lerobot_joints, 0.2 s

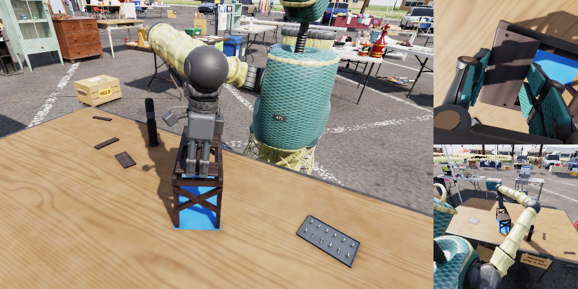R joints 118 25 72 80 -68 -91 -66, 838 -74 217, 3 -6 -100, -89 -45 0, 50. Torso joints 429. Base. Camera 1244 162 564, -77 -36 -53, -45 89 5
{"j1.pos": 117.9, "j2.pos": 25.5, "j3.pos": 72.5, "j4.pos": 80.5, "j5.pos": -68.1, "j6.pos": -91.4, "j7.pos": -65.6, "grip.pos": 45, "t1.pos": 429.4, "forward.pos": 0.0, "left.pos": 0.0, "turn_left.pos": 0.0}

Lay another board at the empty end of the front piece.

{"j1.pos": 117.6, "j2.pos": 25.5, "j3.pos": 72.2, "j4.pos": 80.7, "j5.pos": -68.2, "j6.pos": -90.9, "j7.pos": -65.5, "grip.pos": 36, "t1.pos": 429.3, "forward.pos": 0.0, "left.pos": 0.0, "turn_left.pos": 0.0}
